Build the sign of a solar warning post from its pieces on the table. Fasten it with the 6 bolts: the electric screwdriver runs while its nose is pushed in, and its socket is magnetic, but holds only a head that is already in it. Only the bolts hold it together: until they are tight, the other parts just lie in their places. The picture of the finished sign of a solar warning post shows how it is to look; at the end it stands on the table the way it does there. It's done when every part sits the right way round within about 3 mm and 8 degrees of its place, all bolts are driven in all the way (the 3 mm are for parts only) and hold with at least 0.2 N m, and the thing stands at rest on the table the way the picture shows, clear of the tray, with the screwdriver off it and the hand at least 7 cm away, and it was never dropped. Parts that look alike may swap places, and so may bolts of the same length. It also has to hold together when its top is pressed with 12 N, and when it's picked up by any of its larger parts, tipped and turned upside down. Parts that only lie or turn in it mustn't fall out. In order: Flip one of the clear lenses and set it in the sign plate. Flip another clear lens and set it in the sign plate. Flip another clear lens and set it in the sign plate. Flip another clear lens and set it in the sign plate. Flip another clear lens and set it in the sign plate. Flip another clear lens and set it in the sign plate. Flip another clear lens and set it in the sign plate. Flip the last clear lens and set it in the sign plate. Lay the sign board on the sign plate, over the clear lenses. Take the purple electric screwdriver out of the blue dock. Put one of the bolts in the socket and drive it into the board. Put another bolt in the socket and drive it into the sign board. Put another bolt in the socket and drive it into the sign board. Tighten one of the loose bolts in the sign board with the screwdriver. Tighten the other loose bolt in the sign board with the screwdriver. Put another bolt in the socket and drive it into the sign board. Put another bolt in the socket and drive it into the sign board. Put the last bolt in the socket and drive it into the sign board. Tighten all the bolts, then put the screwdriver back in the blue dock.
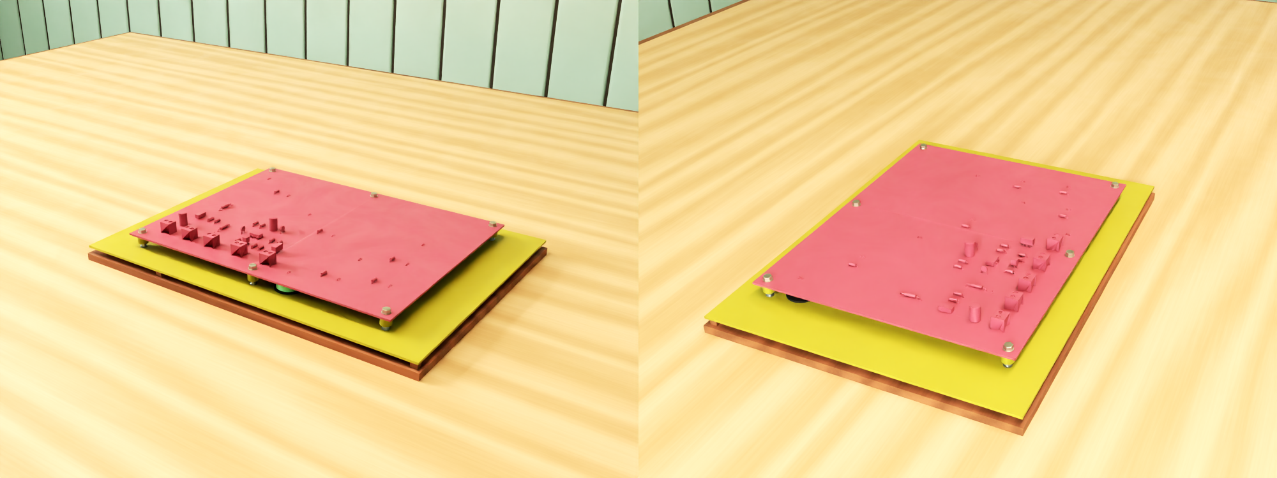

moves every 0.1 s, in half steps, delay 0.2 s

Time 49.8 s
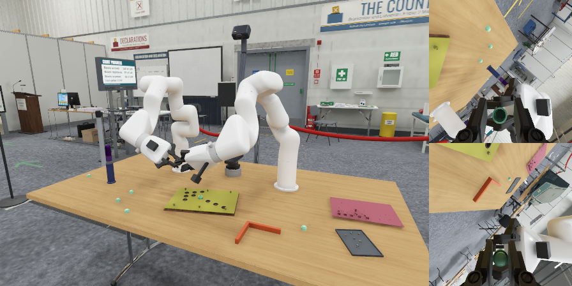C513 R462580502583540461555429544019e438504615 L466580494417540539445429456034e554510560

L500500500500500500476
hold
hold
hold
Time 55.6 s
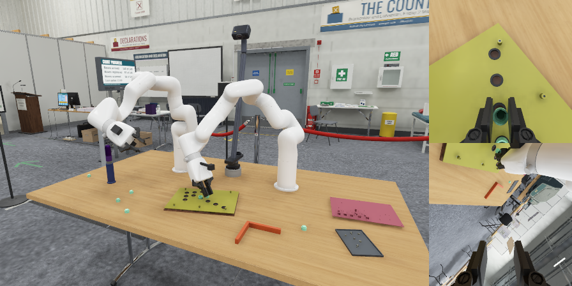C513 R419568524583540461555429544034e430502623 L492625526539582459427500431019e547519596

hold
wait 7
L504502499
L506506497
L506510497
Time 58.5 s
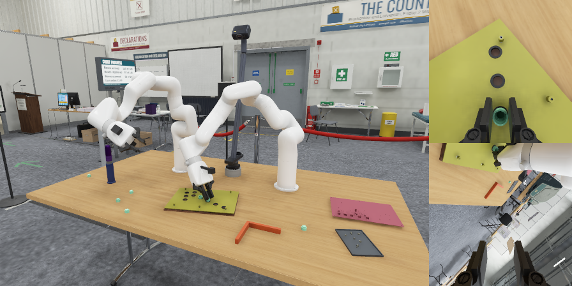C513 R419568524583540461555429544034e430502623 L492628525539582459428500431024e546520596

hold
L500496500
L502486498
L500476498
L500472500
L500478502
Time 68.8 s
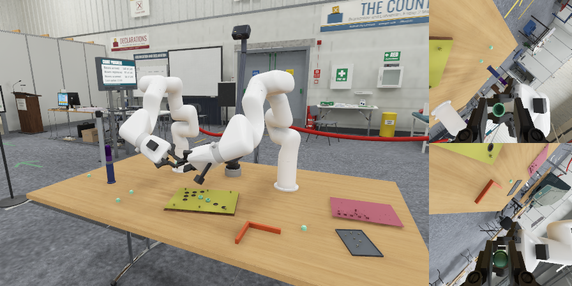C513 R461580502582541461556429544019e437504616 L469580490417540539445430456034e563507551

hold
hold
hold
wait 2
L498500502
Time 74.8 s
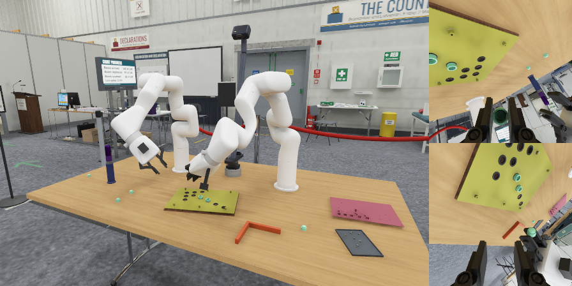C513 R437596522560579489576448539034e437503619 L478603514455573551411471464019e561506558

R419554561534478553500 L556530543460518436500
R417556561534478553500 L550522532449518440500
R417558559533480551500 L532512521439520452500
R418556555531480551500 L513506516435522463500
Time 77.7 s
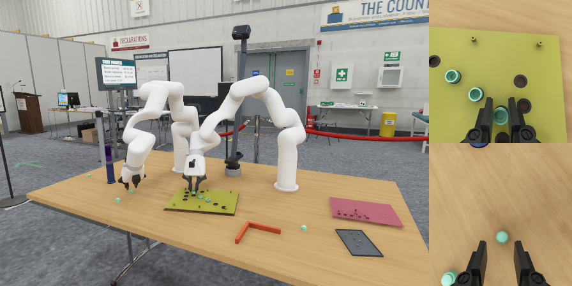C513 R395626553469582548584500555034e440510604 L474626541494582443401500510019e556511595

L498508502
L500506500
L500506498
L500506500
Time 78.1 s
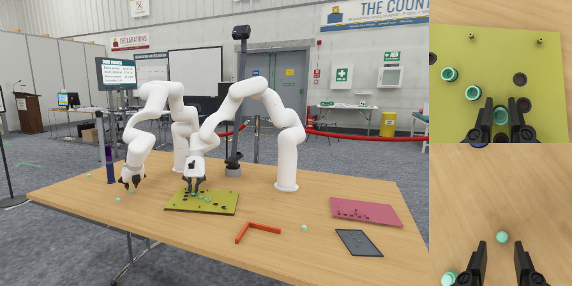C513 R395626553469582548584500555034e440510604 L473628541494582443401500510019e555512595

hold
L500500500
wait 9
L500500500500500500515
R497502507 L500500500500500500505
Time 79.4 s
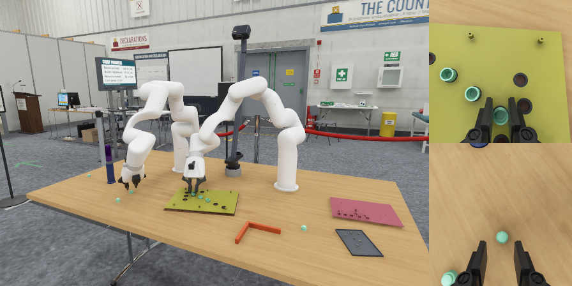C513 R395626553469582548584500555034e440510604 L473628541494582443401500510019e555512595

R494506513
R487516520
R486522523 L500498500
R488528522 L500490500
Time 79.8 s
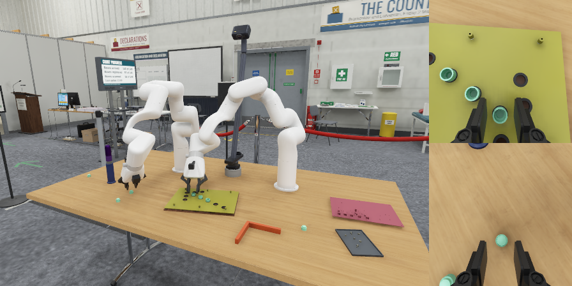C513 R393628556469582548584500555034e440510605 L473628541494582443401500510024e555512595

R493526516 L500480500
R495522509 L500474500
R495512505 L502476500
R498506500 L500484500
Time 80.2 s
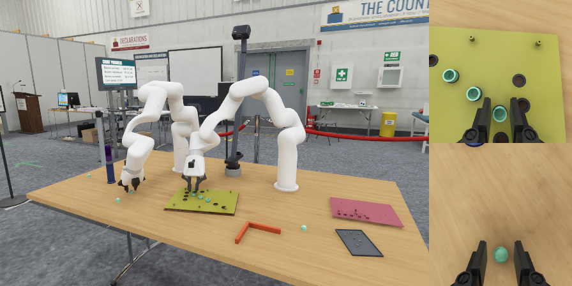C513 R392632559469582548584500555034e439511604 L473624541494582443401500511024e557511594

hold
L500498500
R500500500500500500476
hold
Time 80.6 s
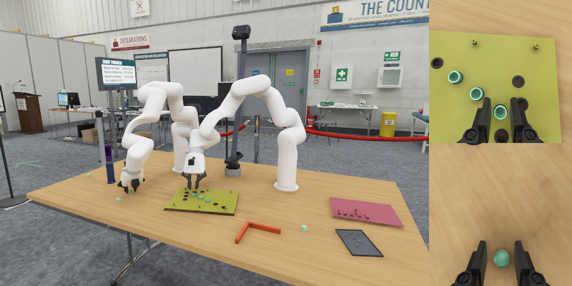C513 R391633559469582548584500555034e439511603 L473623541494582443401500510024e558510593

hold
hold
hold
hold
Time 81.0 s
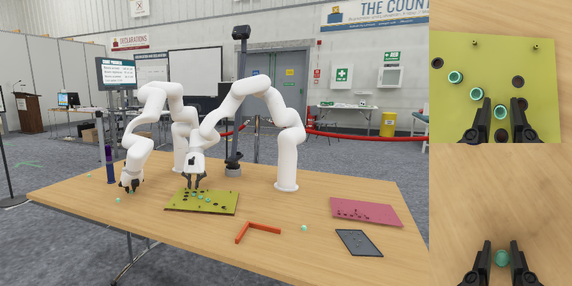C513 R392633559469582548584499555019e439511603 L473623541494582443401500510024e558510593

hold
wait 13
R500498500 L500498500502500500500
R500494500 L502494498
R502484498 L505488491506496497510
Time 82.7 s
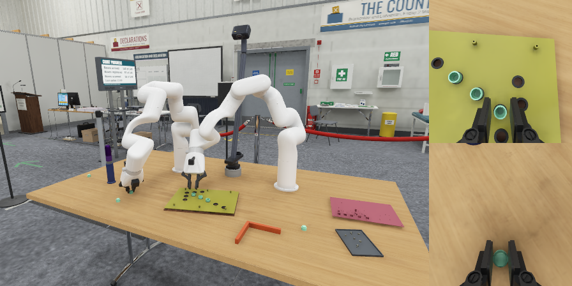C513 R391633559469582548584500555019e439511603 L473623541494582443401500510024e558510593

R506472497498500498500 L513484483511492494500
R512460490495502493500 L521476470521486492500
R523452482491506485500 L530470462531482491500
R538444471486510478500 L535462453541476489500
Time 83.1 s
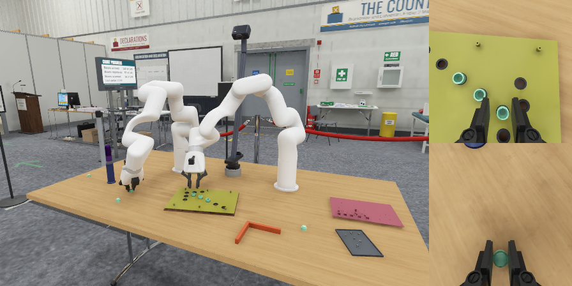C513 R393628558470583547584499555019e439509607 L476620538500586450400503506034e560507588

R554442458480514469500 L537462453553474491500
R564446448477516461500 L533470458562474497500
R575446440472518456500 L524478461568476506500
R580446433470518454500 L510484466568480519500
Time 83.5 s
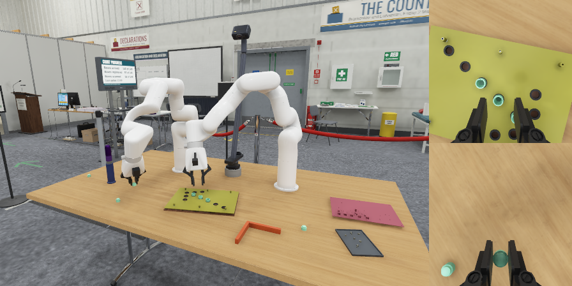C513 R401618552487591539587491549019e439505614 L482613530510597477401509492034e564503576

R582448433469518453500 L495492468564484531500
R584452433471518452500 L481494463560484542500
R583452431471520452500 L467492459554486552500
R585452430471518452500 L461480448542486558500
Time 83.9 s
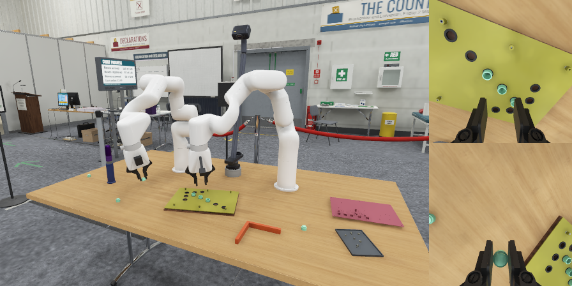C513 R417607539520596520586473542019e438503618 L483610523495597522402499481034e562504566

R585450428469520451500 L459466440533486559500
R585452428471518452500 L465450437524486559500e498508464
R587450428471520450500 L468436432518486558500
R585450430471518452500 L474426433509488553500
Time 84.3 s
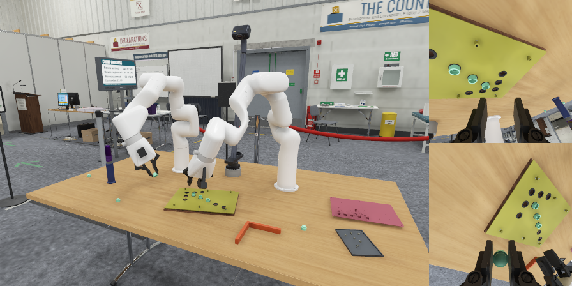C513 R435598525551586497580454539019e438503619 L475605513457578545410469469034e561506557

R580450433469520453500 L478422433505488550500
R574452436472518454500 L485426436502488544500
R563458444476516457500 L490436443500488536500
R551466455482512467500 L492450457501490528500
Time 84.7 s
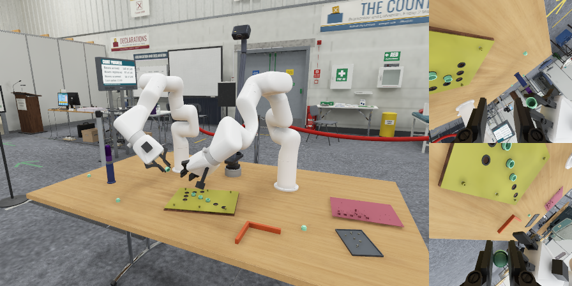C513 R451587511574563474567438540019e438503618 L470590499429555544430442460034e563506552

R535476468486510476500 L495466470499494520500
R523484478491506485500 L497478482500496512500
R508494490495504493500 L499490492501498506500
hold
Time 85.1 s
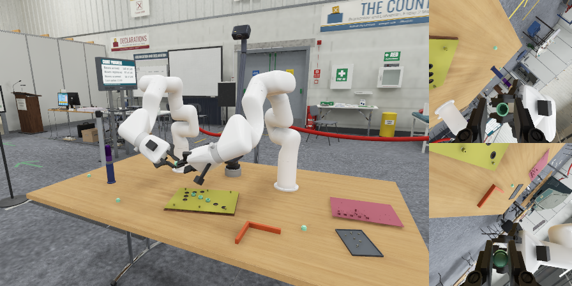C513 R461581502582542462556429544019e437504616 L469580491418541539444430456034e565507550

hold
hold
hold
hold
hold
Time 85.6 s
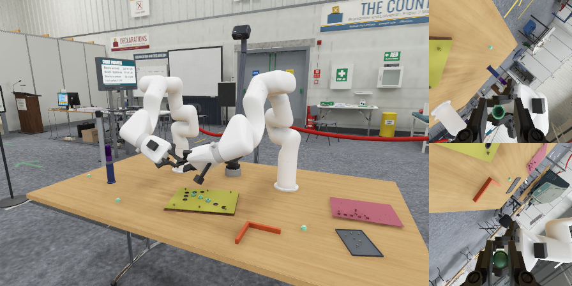C513 R462580502583541461556429544019e437504616 L469580490417540539445429456034e565507550

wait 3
L499500504
L495502509
L489502516
L487502520
L487500518
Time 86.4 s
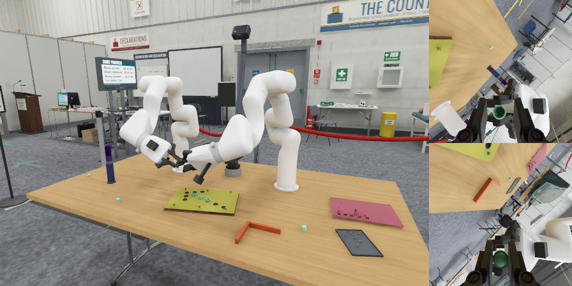C513 R461580502583541461555429544019e437504616 L468580492417540539445429455034e565506551

L490502514
hold
hold
hold
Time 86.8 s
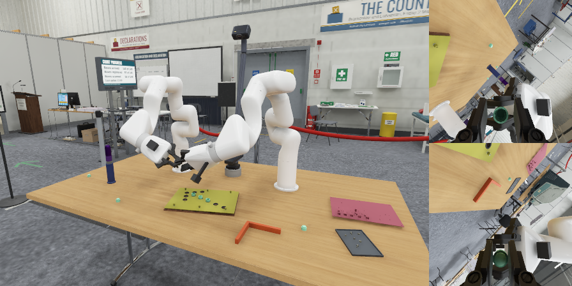C513 R462580502583541461555429544019e437504616 L466580495417540539445429456034e565506552

L500500500500500500476
hold
hold
hold
hold
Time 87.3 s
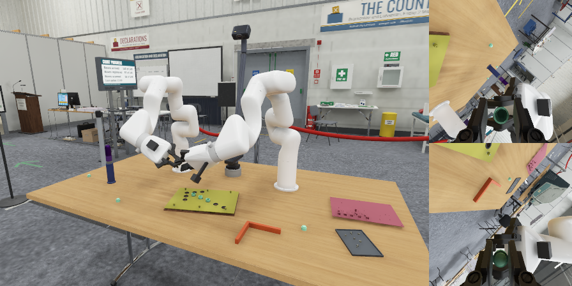C513 R462580502583541461555429544019e437504616 L466580495417540539445429456020e565506552

hold
hold
hold
hold
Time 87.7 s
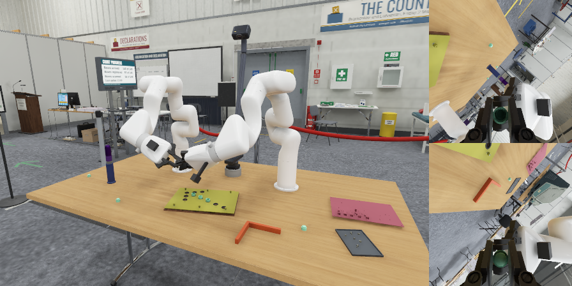C513 R462580502583541461555429544019e437504616 L466580495417540539445429456019e565506552

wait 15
R500500500500500500514
hold
hold
hold
hold
hold
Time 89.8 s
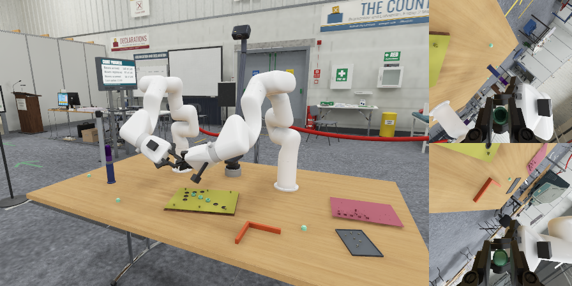C513 R461580502583541461556429544033e437504616 L466581495417540539445429456019e565506552

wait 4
R498500502 L502500498
R491502508500500502500 L506502497500500498500
R482504515501498506504 L512508498499500496500
R468514524503496516500 L517518505500504490500
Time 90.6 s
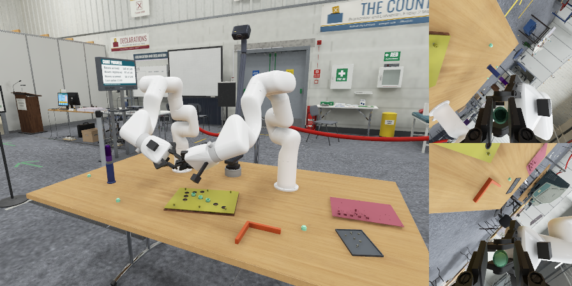C513 R461580503582541461556430544033e437504616 L466581495417541539444430456019e565506552

R454526530504492526500 L523532516503506481500
R435540536507488541500 L528548532503510471500
R419550536509484553497 L534562545502512463500
R409554536511478563500 L540572556500514453500
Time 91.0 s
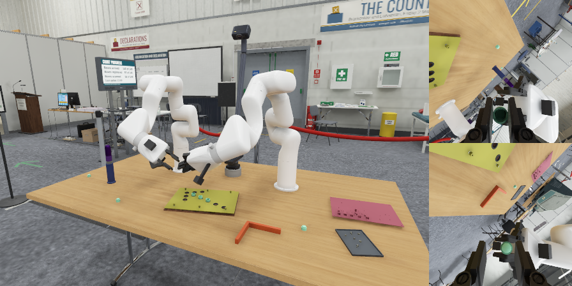C513 R454584508578552465563436545037e437503619 L470585497422547542437435456019e565506552

R408558534514474567500 L547574563497514448500e492496526
R404560533516472570500 L554566566492516443500
R404562531520470570500 L562558564485518440500
R404560531522468567500 L567546549475518439500
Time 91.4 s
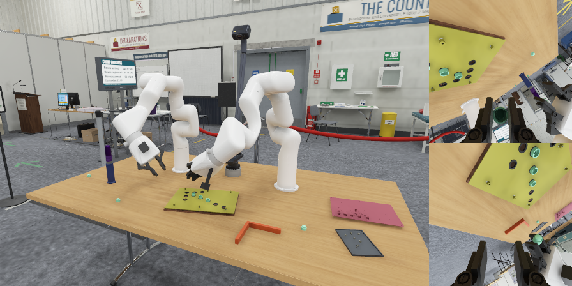C513 R436596515552583481577463552034e438503618 L479600508446569548416459464019e564505557

R403560535526466567500 L571540545467520439500
R403558535528466566500 L565522533456522443500
R404560533531468564500 L555510525446526448500
R410562532535468561500 L538504520440528460500
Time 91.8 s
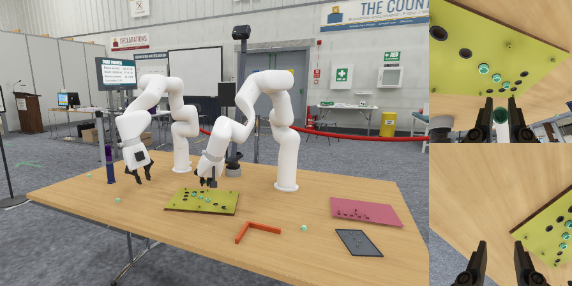C513 R415608522512599502575490566034e439505613 L492609519485591538402493479019e569502563

R410560532537470559500 L520502519434532471500
R424552527533472549500 L496504523432536485500
R435544521527478540500 L475508533437542497500
R456530514519484529500 L461518545444544508500
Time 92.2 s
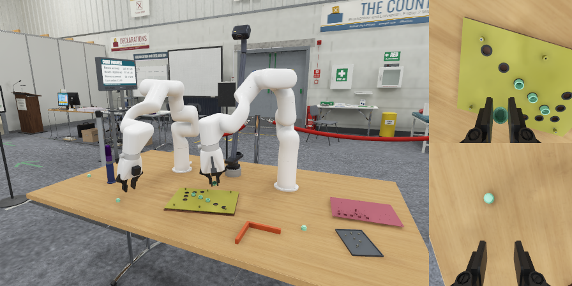C513 R397620529470593523561500579034e441511603 L499610522513599497401513497019e576499568

R475522510514490520500 L451526559452546516500
L446534576461548523500
R496504503 L451536582472544523500
L463538579481540521500
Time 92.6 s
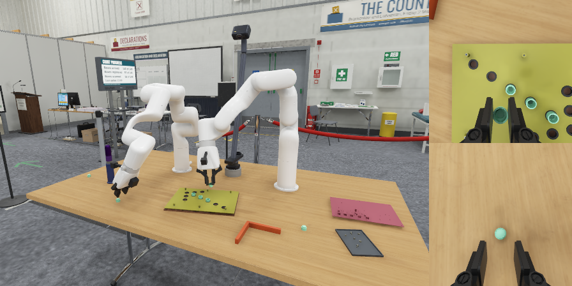C513 R389626532452582531553499585034e443515598 L491614532500591459403511523019e576499571

L473540570489534518500
R500500500 L483536554494526513500
L489532542497518509500
L494522525499510504500
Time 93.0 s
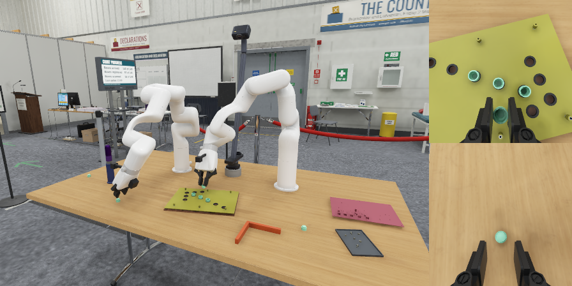C513 R389626532452582531553499585034e443515598 L484623548475583451412502548019e572500575

L500518510498504502500
L500508502
hold
hold
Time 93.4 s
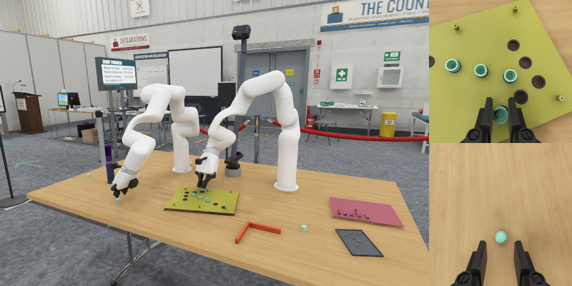C513 R389626532452582531553499585034e443515598 L483626551470582451414500552019e569501577

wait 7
L500500502
L499502504
L499504504e496502511
L498508502
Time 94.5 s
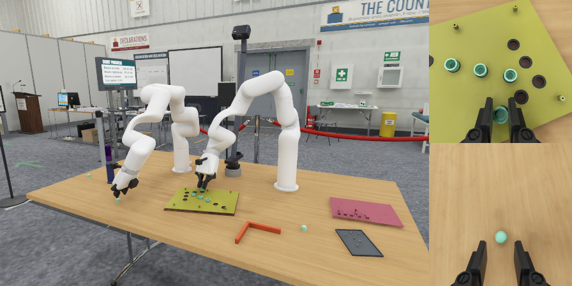C513 R389626532452582531553499585034e443515598 L483626551470582451414500551019e569501577

L498508502
L500506502
L500504502
L500504500
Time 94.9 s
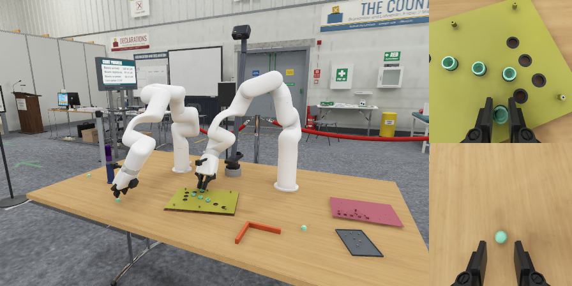C513 R389626532452582531553499585034e443515598 L483628552470582451414500551019e567502579

L500506498
L500500500
hold
hold
